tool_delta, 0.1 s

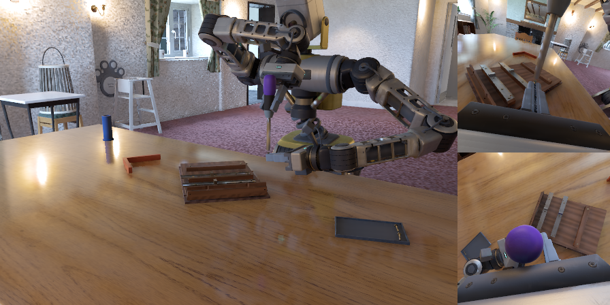R 110 154 1061, -39 85 -35, -66 0 75, 29. L 119 297 1055, -79 16 60, 61 0 80, 2. Base. Camera 1151, 0 26 97, 100 0 0

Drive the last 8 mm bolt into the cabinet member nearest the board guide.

R500500499500500500471 L503499499500500500498
